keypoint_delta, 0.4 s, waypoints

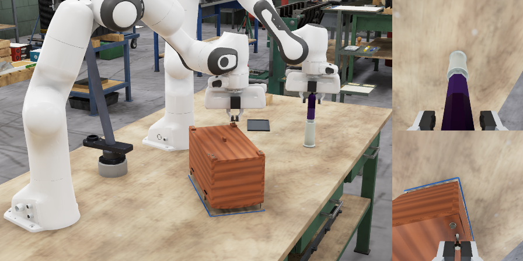R 124 553 1794, 1 100 0, 100 -1 -2, 6. L 435 572 2075, -1 100 0, 97 0 -26, 46. Camera 757, 0 32 95, 100 1 0

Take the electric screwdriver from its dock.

R500505500505500499492500499 L499502500462501511540501491
